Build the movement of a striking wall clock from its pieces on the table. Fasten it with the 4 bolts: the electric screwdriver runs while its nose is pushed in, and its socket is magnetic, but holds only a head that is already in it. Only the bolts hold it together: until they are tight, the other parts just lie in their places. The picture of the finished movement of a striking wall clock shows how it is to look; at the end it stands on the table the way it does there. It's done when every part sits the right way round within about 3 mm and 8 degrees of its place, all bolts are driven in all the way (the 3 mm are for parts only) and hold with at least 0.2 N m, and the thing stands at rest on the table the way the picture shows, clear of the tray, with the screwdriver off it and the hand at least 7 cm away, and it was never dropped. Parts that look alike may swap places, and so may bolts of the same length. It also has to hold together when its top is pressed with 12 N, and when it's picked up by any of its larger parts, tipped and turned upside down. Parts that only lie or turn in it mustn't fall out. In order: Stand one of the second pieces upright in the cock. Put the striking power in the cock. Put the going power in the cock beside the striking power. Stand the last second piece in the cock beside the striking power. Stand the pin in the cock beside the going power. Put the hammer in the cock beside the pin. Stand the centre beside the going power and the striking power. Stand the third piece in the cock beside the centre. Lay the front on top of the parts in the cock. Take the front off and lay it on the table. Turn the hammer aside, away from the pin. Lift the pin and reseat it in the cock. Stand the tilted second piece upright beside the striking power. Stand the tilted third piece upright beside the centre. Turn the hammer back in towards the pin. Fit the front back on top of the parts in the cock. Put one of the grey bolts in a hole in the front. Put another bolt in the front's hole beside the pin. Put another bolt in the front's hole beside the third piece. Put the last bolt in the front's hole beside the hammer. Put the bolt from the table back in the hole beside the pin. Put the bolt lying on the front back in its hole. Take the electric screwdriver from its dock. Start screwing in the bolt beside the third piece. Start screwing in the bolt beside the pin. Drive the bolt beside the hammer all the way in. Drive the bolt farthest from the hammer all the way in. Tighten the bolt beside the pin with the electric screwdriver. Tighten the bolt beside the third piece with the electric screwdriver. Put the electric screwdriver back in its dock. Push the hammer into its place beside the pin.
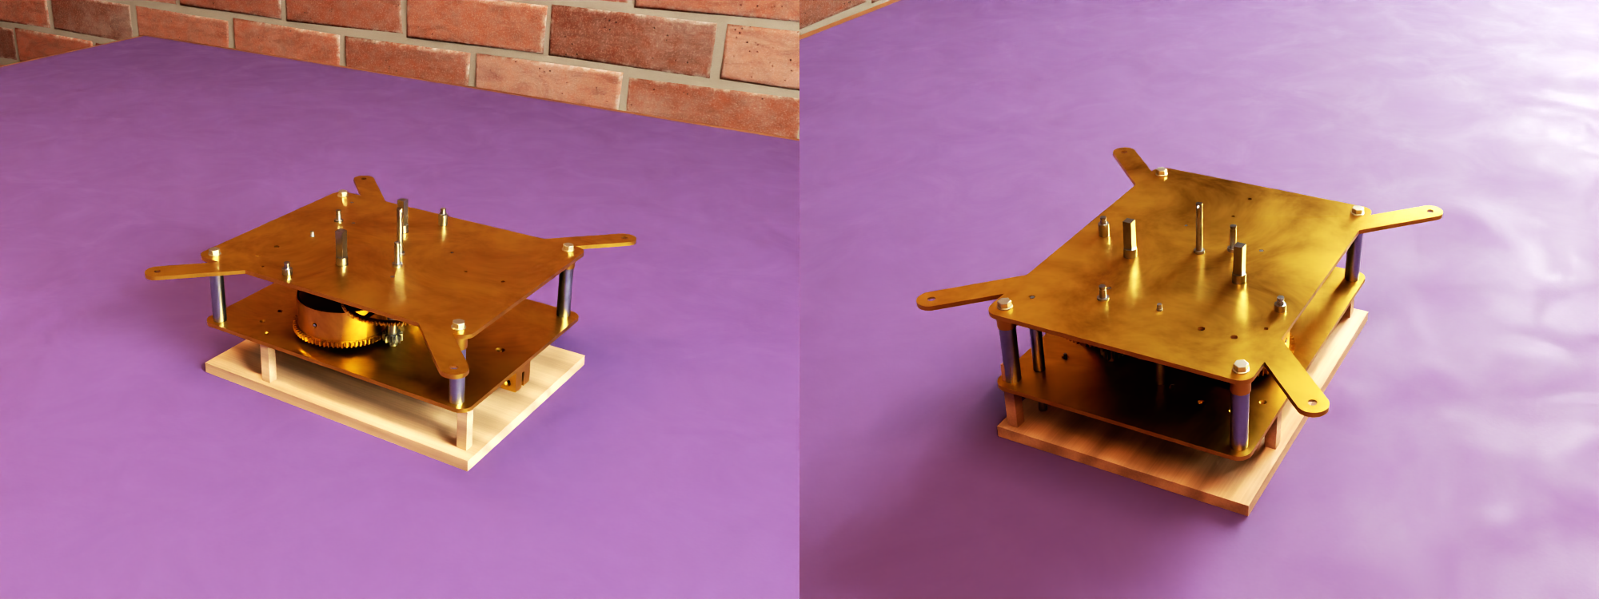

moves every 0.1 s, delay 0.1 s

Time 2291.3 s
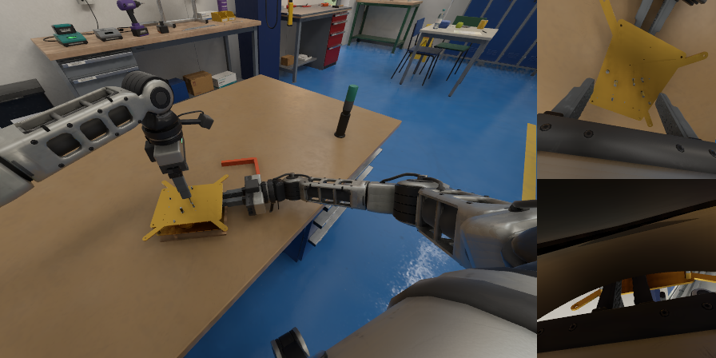C545 R463610338401512488512500401016e572575308 L449589335500600500533500406088e414539272 E475545

R495501499
hold
hold
R500500500
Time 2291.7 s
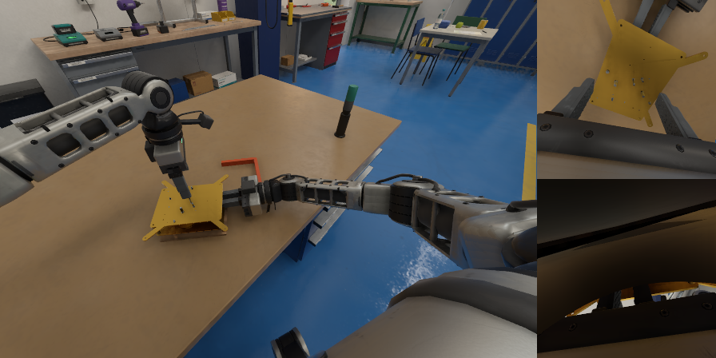C545 R461611338401512488512500401016e571575308 L449589335500600500533500406088e414539272 E475545

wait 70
R499500500
R497500500
R495500501
R495500501
R496499500
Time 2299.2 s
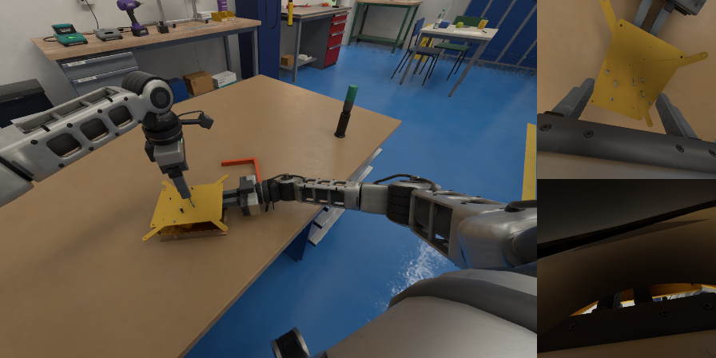C545 R460611338401511488512500401016e570575309 L449589335500600500533500406088e414539272 E475545

R496499500
R495500499
R495501499500499500500
R495500499
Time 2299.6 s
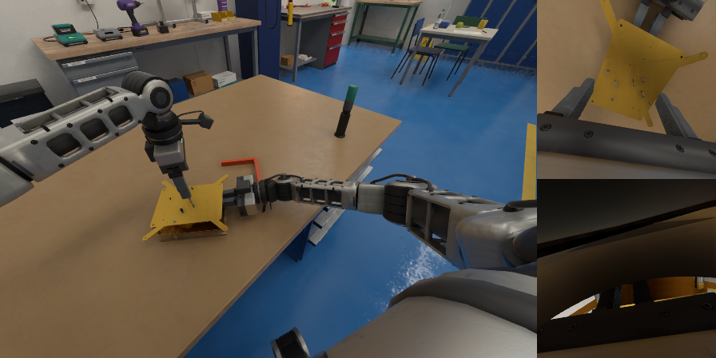C545 R458611338401512488512500401016e568576309 L449589335500600500533500406088e414539272 E475545

R495500500
R496500500
hold
hold
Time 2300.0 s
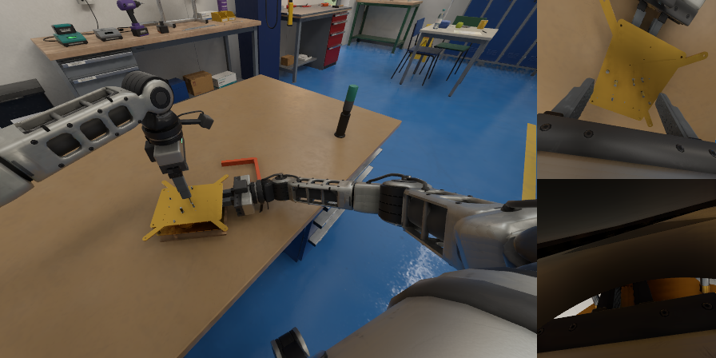C545 R456610338401511487513500401016e566576309 L449589335500600500533500406088e414539272 E475545

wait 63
R500500500500500500505
R499501499
R498502498
R499502498
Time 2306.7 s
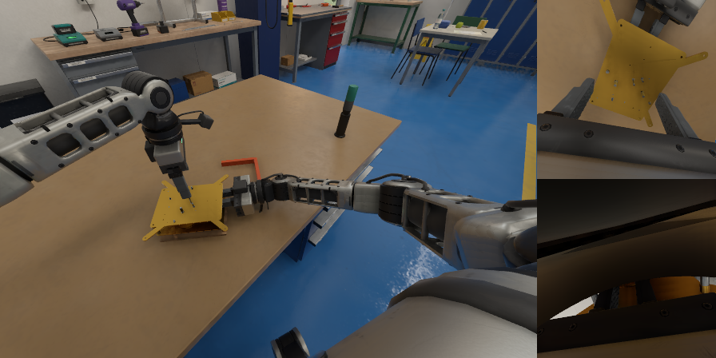C545 R456611337402511487513500401021e566576309 L449589335500600500533500406088e414539272 E475545

R500501499500501501500
R500501499
R499500499500500500503
hold
